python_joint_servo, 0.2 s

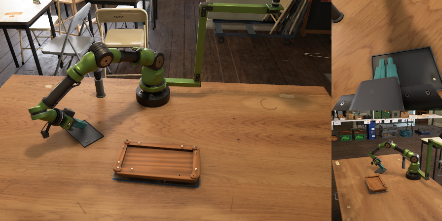R joints 34 61 -21 71 -29 117 126, 254 -285 21, -53 47 -71, 66 75 0, 6. Camera 1166 121 830, -79 -4 -61, -6 100 1
arm.servo_j([0.595, 1.057, -0.368, 1.245, -0.508, 2.050, 2.199])
arm.gripper.move(0.006)

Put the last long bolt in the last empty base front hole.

arm.servo_j([0.592, 1.030, -0.371, 1.260, -0.515, 2.061, 2.188])
arm.gripper.move(0.000)
